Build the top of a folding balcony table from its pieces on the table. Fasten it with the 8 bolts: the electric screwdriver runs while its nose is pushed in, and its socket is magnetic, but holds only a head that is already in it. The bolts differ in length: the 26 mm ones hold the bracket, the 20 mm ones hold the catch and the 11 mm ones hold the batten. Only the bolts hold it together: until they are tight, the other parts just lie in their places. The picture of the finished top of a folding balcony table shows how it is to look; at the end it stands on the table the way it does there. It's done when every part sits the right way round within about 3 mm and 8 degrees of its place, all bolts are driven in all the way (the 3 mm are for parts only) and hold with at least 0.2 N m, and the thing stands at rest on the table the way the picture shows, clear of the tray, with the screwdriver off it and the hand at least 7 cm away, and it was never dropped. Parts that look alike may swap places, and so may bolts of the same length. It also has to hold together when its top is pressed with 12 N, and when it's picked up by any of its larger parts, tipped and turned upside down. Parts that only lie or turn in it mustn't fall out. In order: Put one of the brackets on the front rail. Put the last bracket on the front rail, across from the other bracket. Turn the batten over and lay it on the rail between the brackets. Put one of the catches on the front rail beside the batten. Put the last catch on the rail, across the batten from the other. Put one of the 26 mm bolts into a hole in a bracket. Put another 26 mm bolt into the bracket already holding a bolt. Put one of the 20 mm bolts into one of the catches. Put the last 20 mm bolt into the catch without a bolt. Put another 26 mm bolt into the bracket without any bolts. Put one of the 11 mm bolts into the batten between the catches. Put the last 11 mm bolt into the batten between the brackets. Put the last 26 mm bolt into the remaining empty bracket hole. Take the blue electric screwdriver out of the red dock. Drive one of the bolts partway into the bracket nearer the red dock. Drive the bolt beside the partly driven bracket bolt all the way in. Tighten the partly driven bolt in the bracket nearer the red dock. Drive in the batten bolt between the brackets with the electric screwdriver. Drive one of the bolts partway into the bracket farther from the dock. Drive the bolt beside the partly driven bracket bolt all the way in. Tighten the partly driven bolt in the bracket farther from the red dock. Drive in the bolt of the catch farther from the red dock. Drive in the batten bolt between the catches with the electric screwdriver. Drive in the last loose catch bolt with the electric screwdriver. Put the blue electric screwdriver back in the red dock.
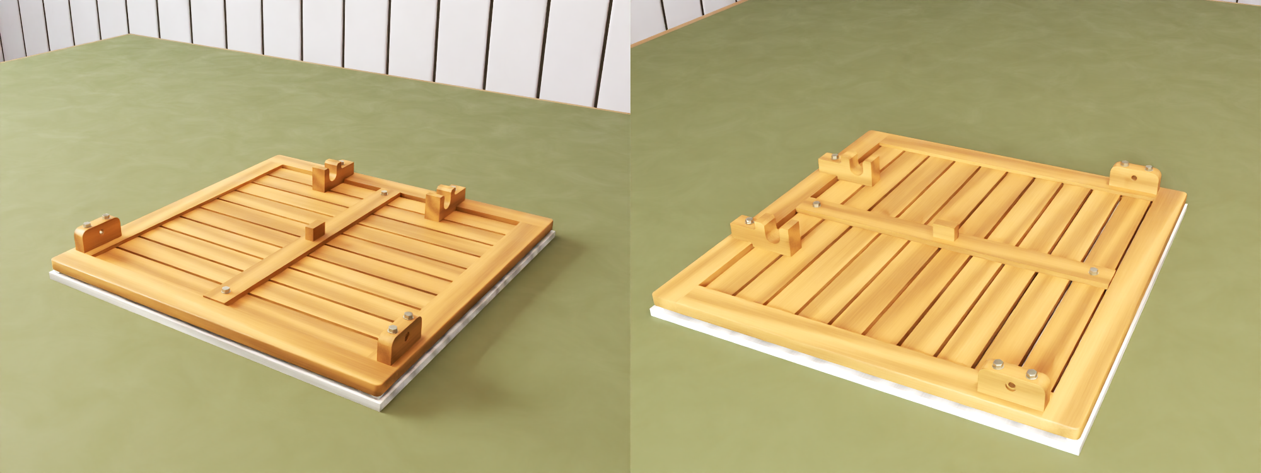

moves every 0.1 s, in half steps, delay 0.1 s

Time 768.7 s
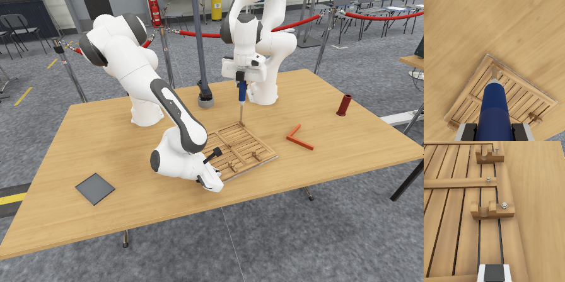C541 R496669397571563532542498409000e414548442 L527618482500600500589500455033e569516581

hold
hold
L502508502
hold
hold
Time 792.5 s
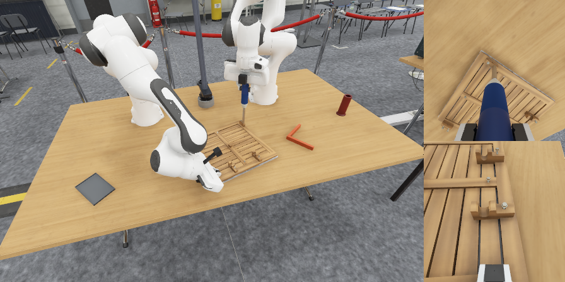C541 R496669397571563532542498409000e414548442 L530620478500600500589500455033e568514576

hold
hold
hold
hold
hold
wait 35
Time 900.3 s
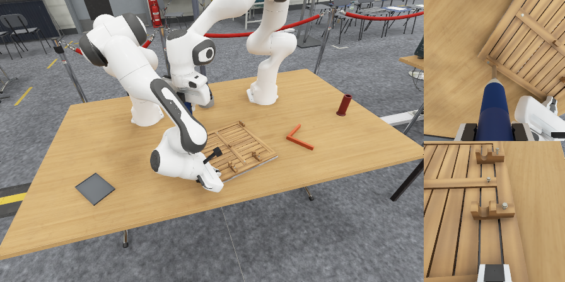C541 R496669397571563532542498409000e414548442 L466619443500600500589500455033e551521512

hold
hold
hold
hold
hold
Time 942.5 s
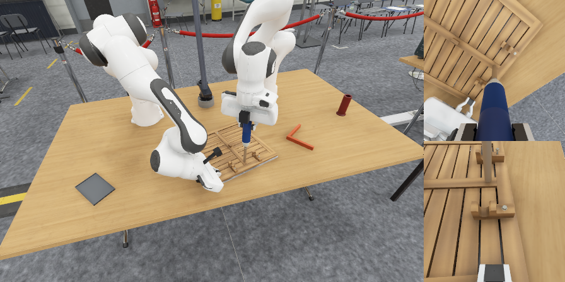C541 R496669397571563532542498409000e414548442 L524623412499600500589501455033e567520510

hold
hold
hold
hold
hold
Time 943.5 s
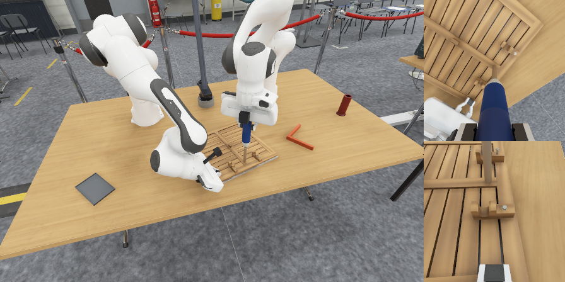C541 R496669397571563532542498409000e414548442 L524624412500600500589500455033e567520510

hold
hold
hold
L500510500
hold
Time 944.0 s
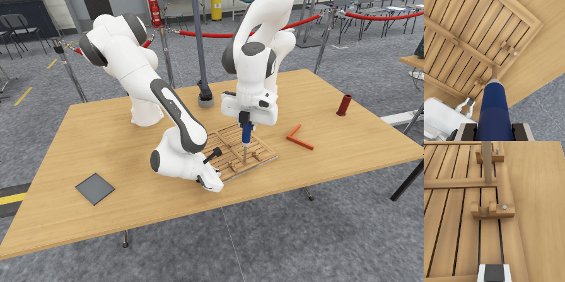C541 R496669397571563532542498409000e414548442 L524624412500600500589500455033e567520510

hold
hold
L502508502
hold
hold
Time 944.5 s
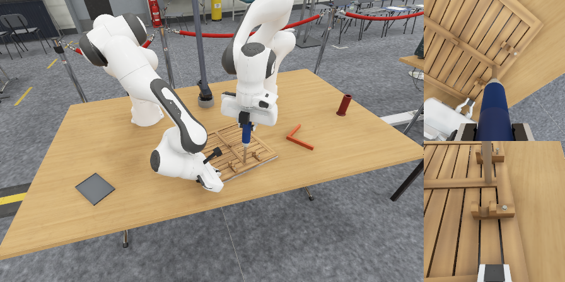C541 R496669397571563532542498409000e414548442 L524624412500600500589500455033e567520510

hold
hold
hold
hold
hold
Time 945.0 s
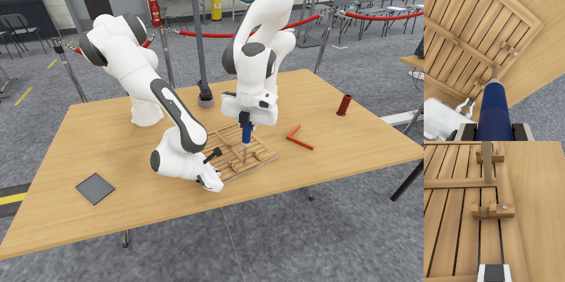C541 R496669397571563532542498409000e414548442 L524624412500600500589500455033e567520510

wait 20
L500504502
L502498502
L502492500
L502486500
L502476500
L506464501
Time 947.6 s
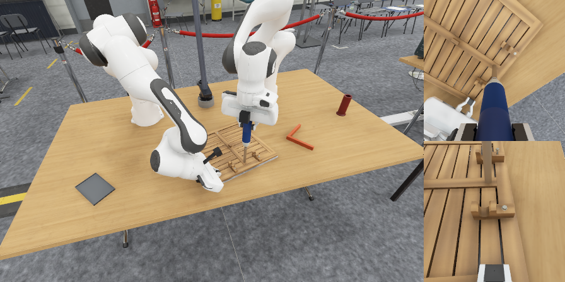C541 R496669397571563532542498409000e414548442 L524623412499600500589501455033e567520511

L512460503
L528462503
L545468504
L557480506
L557490506
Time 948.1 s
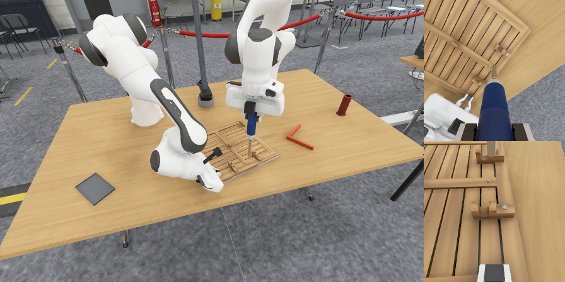C541 R496669397571563532542498409000e414548442 L530614413500600500589500455033e567517517

L543500506
L526504503
hold
hold
hold
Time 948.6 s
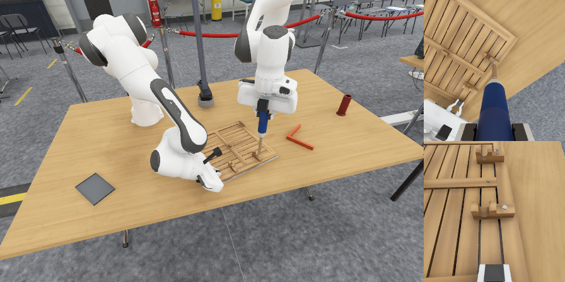C541 R496669397571563532542498409000e414548442 L539614414500600500589500455033e568515520

hold
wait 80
L502502500
L502508502
L505514506
L503516508
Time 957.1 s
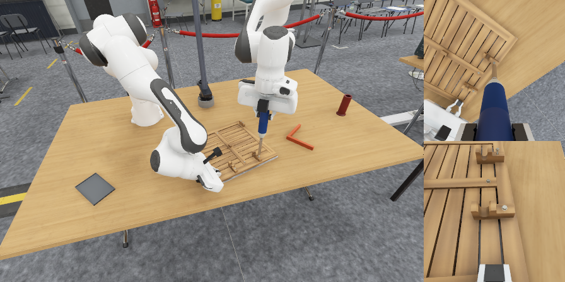C541 R496669397571563532542498409000e414548442 L539614414500600500589500455033e568515520

L503514506
L500510502
L500506500
L500506500
L500508500
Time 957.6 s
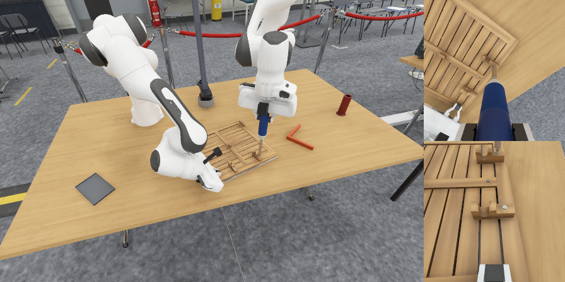C541 R496669397571563532542498409000e414548442 L540618415500600500589500455033e569516519

L500510500
L500510502
L500510502
hold
hold
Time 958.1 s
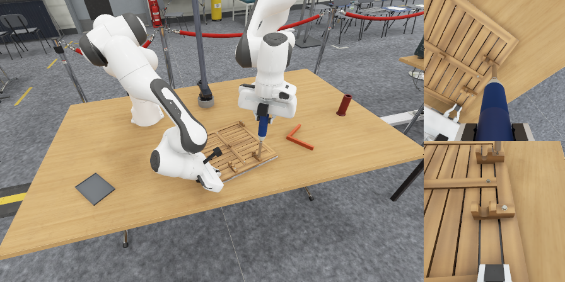C541 R496669397571563532542498409000e414548442 L540619415500600500589500455033e569516519

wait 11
L500504502
L500506502
L500510500
hold
hold
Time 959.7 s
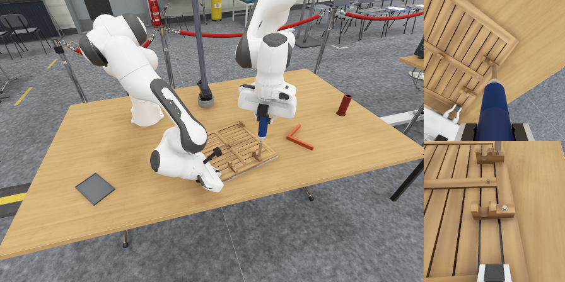C541 R496669397571563532542498409000e414548442 L540619415500600500589500455033e569516518

L502508502
hold
hold
hold
hold
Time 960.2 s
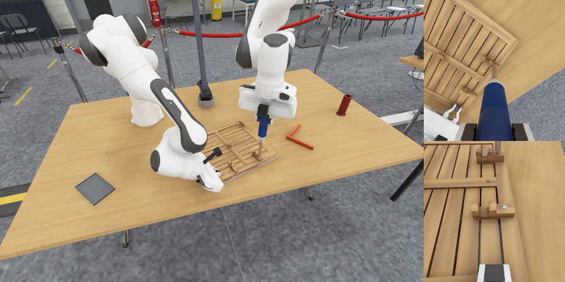C541 R496669397571563532542498409000e414548442 L540619415500600500589500455033e569516518

hold
hold
L500508502
hold
L500508502
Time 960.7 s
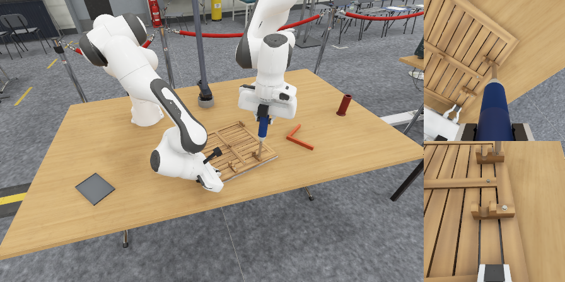C541 R496669397571563532542498409000e414548442 L540620415500600500589500455033e569516518

hold
hold
L500508502
hold
L500510502
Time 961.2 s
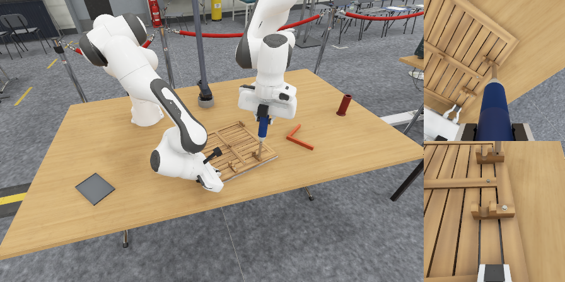C541 R496669397571563532542498409000e414548442 L540620415500600500589500455033e569516518

hold
hold
hold
hold
hold
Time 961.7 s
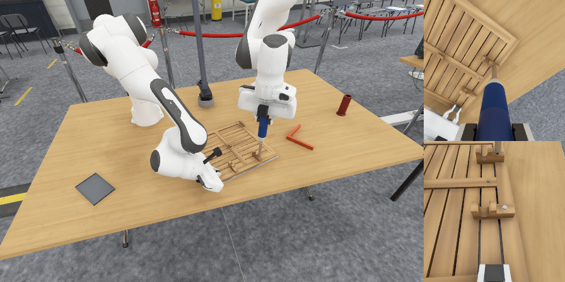C541 R496669397571563532542498409000e414548442 L540620415500600500589500455033e569516518

hold
hold
hold
L500508500
hold
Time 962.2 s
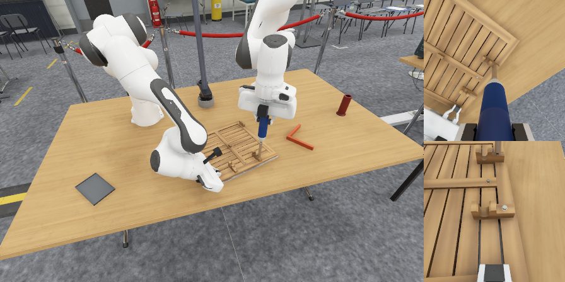C541 R496669397571563532542498409000e414548442 L540620415500600500589500455033e569516518

hold
L502508502
hold
L502510502
hold
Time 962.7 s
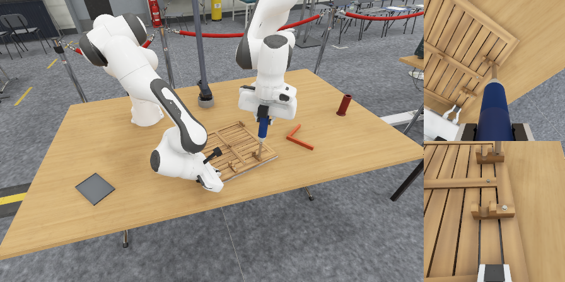C541 R496669397571563532542498409000e414548442 L540620415499600500589501455033e569516518

L500508500
hold
hold
L500508502
hold
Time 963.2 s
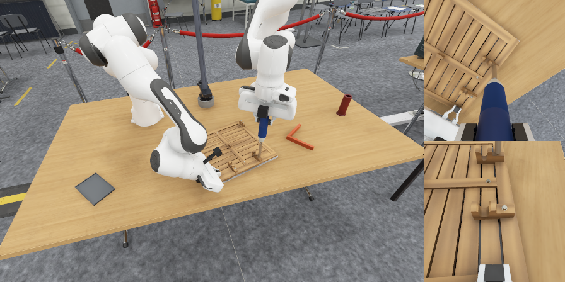C541 R496669397571563532542498409000e414548442 L540620415500600500589501455033e569516517

hold
L500508500
hold
L500510502
hold
